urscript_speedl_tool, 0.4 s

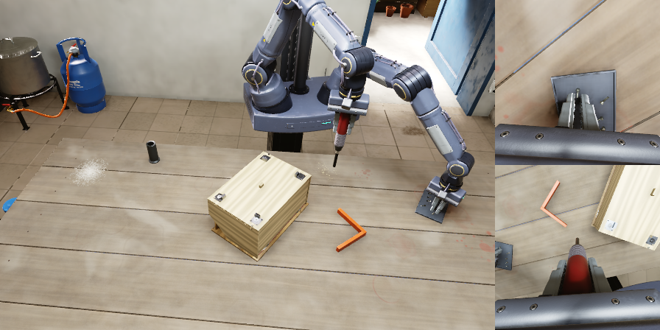R 300 667 907, 1 100 1, -97 1 25, 32. L 703 1010 880, 0 100 0, -70 0 72, 8. Base. Camera 1033, 1 67 74, 100 -1 0

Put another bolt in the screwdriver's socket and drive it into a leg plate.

speedl(in_tool([0.000, 0.000, 0.000, 0.00, 0.00, 0.00]), a=5) # right
rq_move(205) # right
speedl(in_tool([-0.002, 0.001, 0.020, 0.00, 0.00, 0.00]), a=5) # left
rq_move(234) # left
set_base([0.000, 0.000, 0.000])
